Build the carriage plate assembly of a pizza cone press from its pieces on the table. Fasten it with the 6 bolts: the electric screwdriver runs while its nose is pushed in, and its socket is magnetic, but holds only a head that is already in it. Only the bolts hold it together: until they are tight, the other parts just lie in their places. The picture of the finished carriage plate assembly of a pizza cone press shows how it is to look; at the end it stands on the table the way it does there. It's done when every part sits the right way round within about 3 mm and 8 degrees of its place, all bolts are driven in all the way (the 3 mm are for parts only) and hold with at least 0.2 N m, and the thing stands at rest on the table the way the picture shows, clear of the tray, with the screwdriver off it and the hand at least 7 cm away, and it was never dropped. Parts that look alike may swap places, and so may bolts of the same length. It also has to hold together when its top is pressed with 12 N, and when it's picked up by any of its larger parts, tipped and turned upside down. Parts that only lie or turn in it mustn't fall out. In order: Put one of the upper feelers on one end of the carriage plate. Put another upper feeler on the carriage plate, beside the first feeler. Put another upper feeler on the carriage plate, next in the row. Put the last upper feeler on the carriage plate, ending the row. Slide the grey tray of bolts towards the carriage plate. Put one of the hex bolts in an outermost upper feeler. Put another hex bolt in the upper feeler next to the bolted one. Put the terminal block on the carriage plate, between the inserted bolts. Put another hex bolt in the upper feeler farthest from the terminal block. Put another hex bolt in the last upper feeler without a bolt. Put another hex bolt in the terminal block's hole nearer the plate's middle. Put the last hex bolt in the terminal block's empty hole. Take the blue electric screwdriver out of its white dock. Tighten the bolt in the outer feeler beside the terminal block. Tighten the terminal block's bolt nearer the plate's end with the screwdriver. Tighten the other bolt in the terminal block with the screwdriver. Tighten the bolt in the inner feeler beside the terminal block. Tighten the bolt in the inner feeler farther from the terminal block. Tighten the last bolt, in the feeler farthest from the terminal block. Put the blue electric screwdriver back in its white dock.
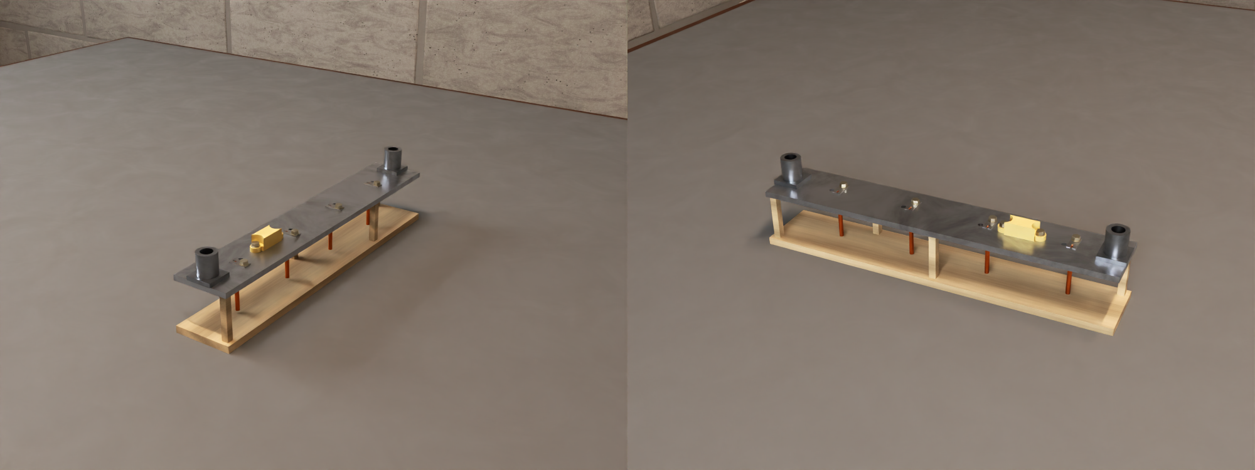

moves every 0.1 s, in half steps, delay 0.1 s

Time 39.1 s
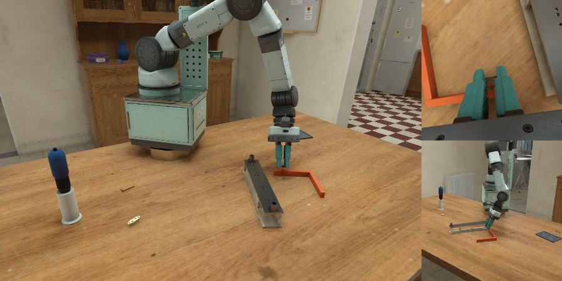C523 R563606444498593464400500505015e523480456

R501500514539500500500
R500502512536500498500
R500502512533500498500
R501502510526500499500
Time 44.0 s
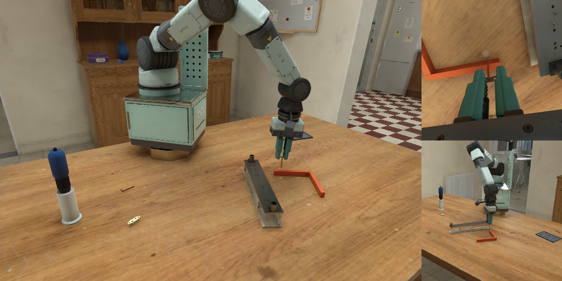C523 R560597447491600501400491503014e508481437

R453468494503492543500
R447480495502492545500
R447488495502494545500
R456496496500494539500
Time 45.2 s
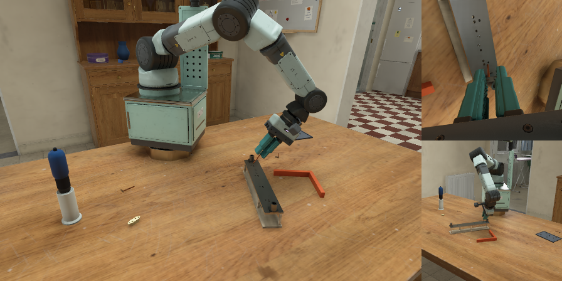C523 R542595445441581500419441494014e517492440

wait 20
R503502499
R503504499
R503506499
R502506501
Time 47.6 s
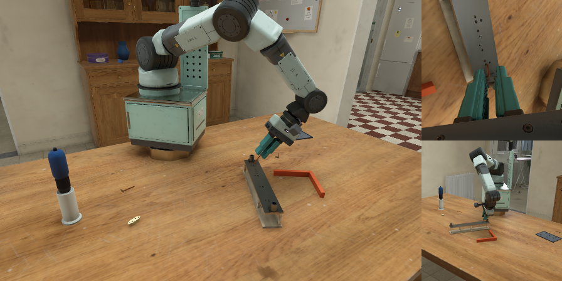C523 R543596445441581500419442494014e518493440

R502506501
R500506500
hold
R498500499
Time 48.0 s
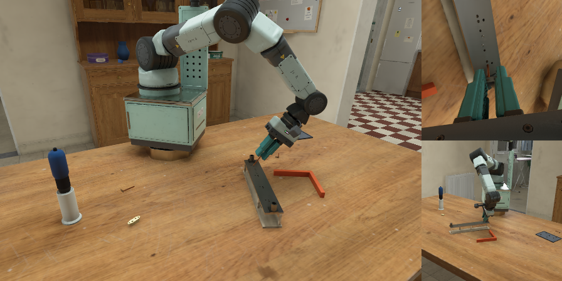C523 R543597445441581500419441494014e518494440

R497500501
hold
hold
R498500499
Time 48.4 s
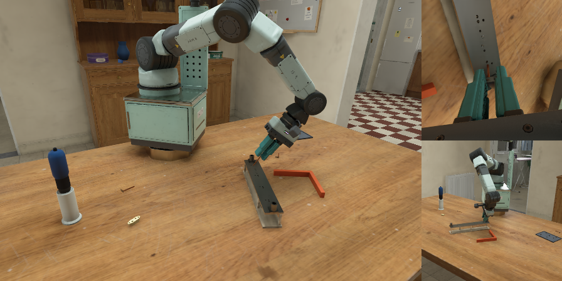C523 R543597445442581500419442494014e518493440

R501502498
R503502499
hold
hold
R499500502501500491500
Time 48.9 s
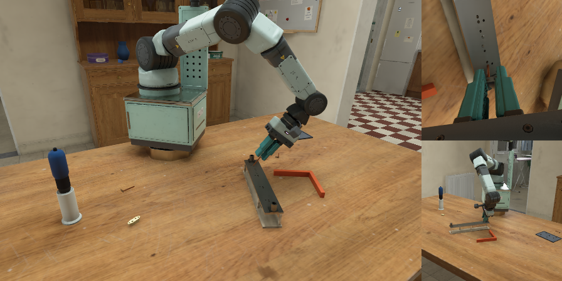C523 R543597445441581500419441494014e518494440

R497500501501500482500
R494498499501500478500
R494498499503502479500
R494498499502502480500e467476481
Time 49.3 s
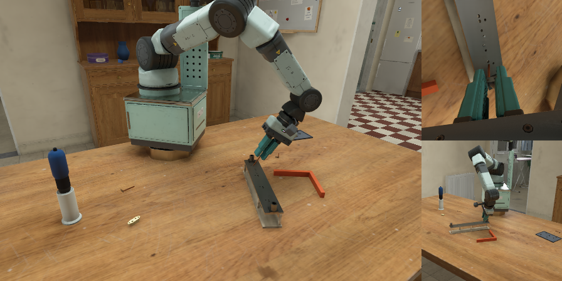C523 R542597445452588500413452494014e512487437

R493498500501500482500
R493500500501500482500
R493500500501500482500
R493500500503500483500
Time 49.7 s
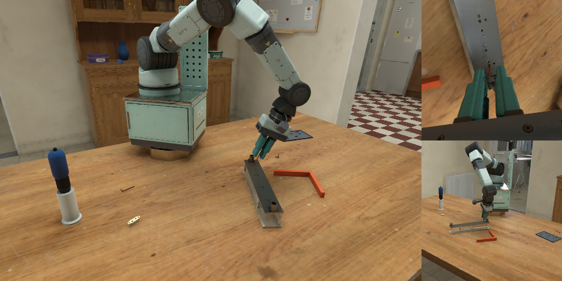C523 R541597445465594501406465494014e505482434

R491500499503500483500
R492500498501500482500
R492500498501500482500
R492500498502500480500
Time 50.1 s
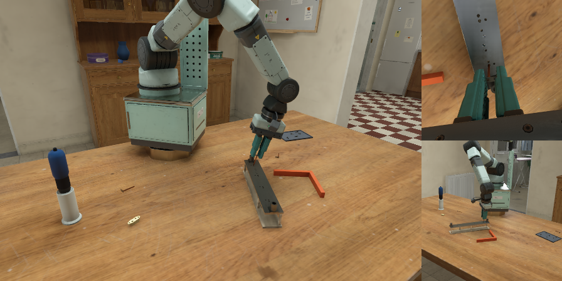C523 R539597445479598502402479494014e499477433

R492500498501500482500
R492500498501500482500
R494502499501500487500
R496506500500500493500
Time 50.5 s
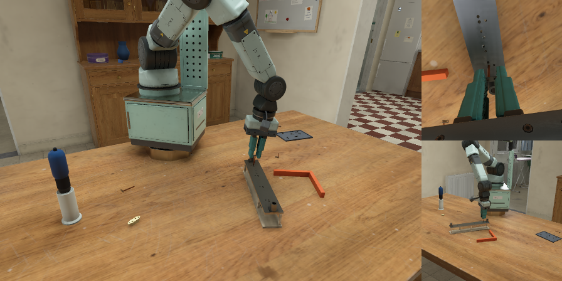C523 R538597445493600504400493494014e493473432

R497510501
R499510502
R500512500
R500512500
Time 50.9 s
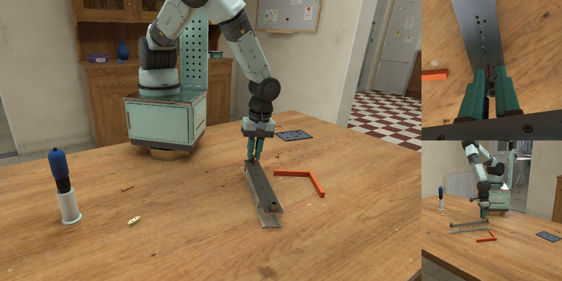C523 R538599445495600503400495493014e494474432

R500510500
R500510500
R500510500
R500510500
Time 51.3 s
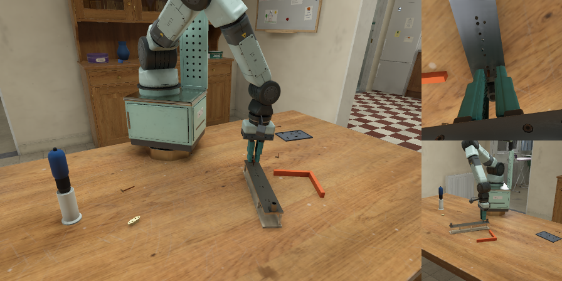C523 R538601445494600503400494493014e496476432

R500510500
R500510500
R500510500
R500510500
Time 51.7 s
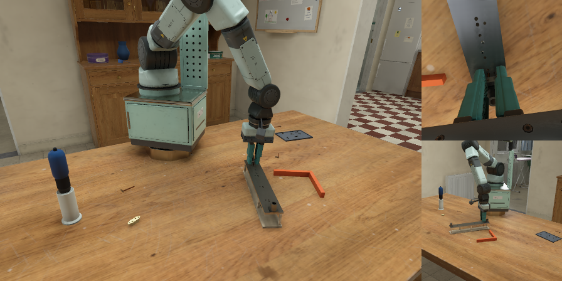C523 R538603445494600503400495493014e497477431

R500508500
R500508500
R500506500
hold
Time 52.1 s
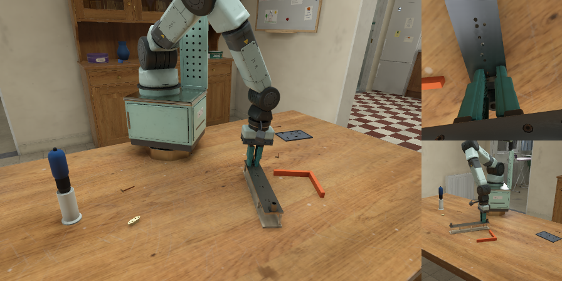C523 R538605445494600503400494494014e498478431

R500502500
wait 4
R500502500500500500515
R500502500500500500507
hold
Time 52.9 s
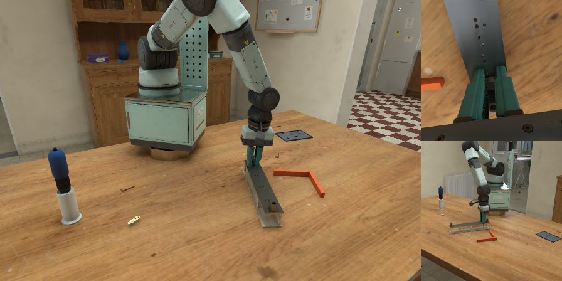C523 R537605445494600503400494494022e497478431

hold
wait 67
R499500502
R500492500
R498482499500504500500
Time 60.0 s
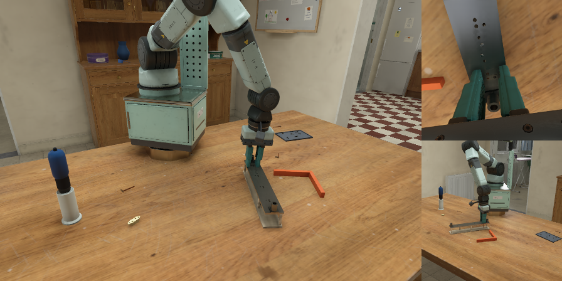C523 R538605445494600503400495494021e497478431

R495478493500514500500
R490478490500526500537
R485482482500538500500
R481482477501546498500
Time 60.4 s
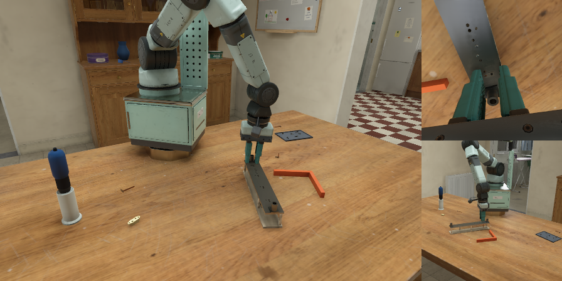C523 R536600443495600504401495511024e494474432

R474484476501554498500
R473484475500558500500
R473486475500560500500
R473486475500562500500
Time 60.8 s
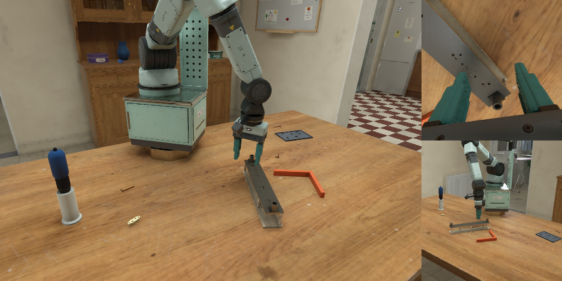C523 R530597437498600505414496551058e488469433

R472488477500560500500
R472486477500562500500
R470488476500562500500
R472488477500560500500
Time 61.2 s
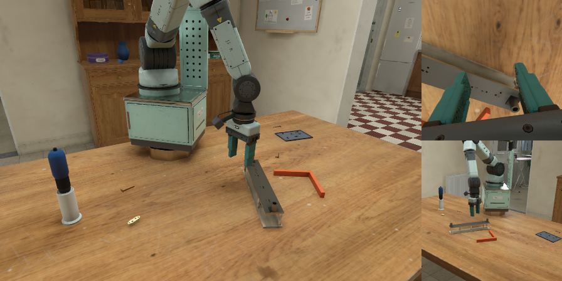C523 R524594432501600506445496584058e484464435

R469490478500562500500
R468490479500562500500
R468492479500562500500
R470492480499560502500
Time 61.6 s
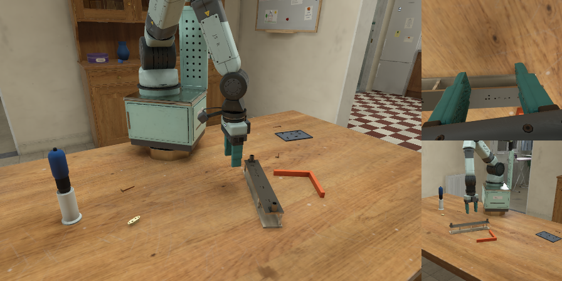C523 R517592428503600505488496599058e481460437

R469492482499560502500
R469492482500560500500
R467494481500562500500
R468492484502560501500
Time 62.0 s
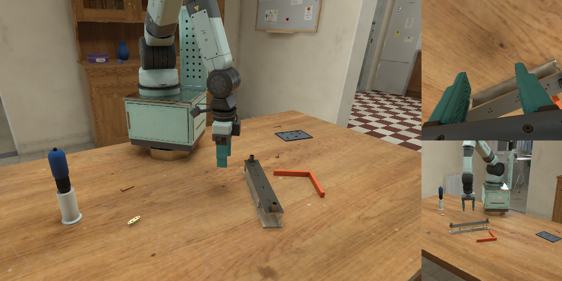C523 R511590424504600503533496594058e479457439

R468492484500562500500
R468494484500562500500
R469494487500562500500
R467494486500562500500
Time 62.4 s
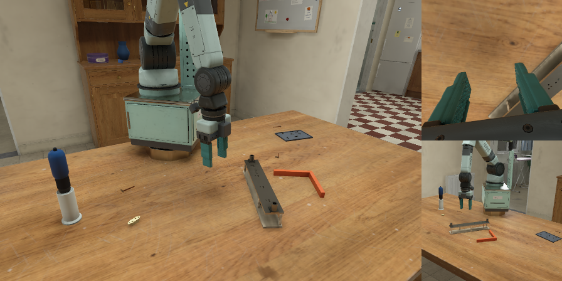C523 R504589421505600501572496570058e477455441

R468496488501560503500
R468496488501562503500
R468496488500560500500
R466496487500562500500
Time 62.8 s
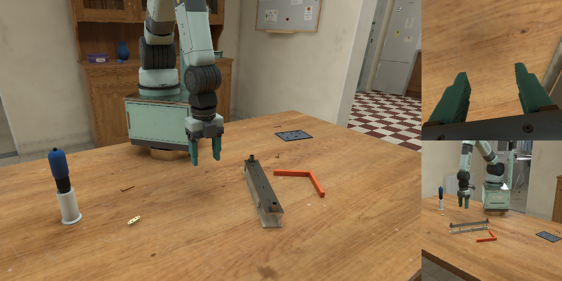C523 R497588418504600499595496531058e477453443

R467496490500562500500
R467496490500562500500
R466496492502562501500
R467496493502560501500
